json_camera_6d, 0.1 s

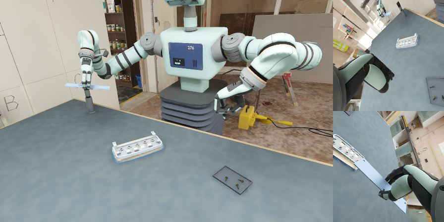R -341 -111 879, -16 89 43, 17 45 -88, 27, tips 13 19 104, 18 59 105, 4 59 105. L 167 18 569, 5 90 44, 98 5 -20, 0, tips 17 -37 68, 14 -40 104, 5 -37 62. Base. Camera 549, -4 -90 -44
{"right": {"position": [-0.341, -0.111, 0.879], "rotation": [0.974, 0.064, 0.217, 0.165, 0.454, -0.876], "gripper": 0.027, "thumb": [0.013, 0.019, 0.104], "index": [0.018, 0.059, 0.105], "middle": [0.004, 0.059, 0.105]}, "left": {"position": [0.167, 0.018, 0.569], "rotation": [0.201, -0.441, 0.875, 0.978, 0.047, -0.201], "gripper": 0.000, "thumb": [0.017, -0.037, 0.068], "index": [0.014, -0.040, 0.104], "middle": [0.005, -0.037, 0.062]}, "base": [0.000, 0.000, 0.000]}

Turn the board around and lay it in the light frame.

{"right": {"position": [-0.343, -0.111, 0.881], "rotation": [0.974, 0.061, 0.216, 0.166, 0.453, -0.876], "gripper": 0.013, "thumb": [0.013, 0.025, 0.103], "index": [0.018, 0.055, 0.104], "middle": [0.004, 0.057, 0.105]}, "left": {"position": [0.165, 0.017, 0.570], "rotation": [0.201, -0.440, 0.875, 0.978, 0.044, -0.202], "gripper": 0.000, "thumb": [0.018, -0.037, 0.068], "index": [0.014, -0.041, 0.105], "middle": [0.005, -0.037, 0.062]}, "base": [0.000, 0.018, 0.000]}
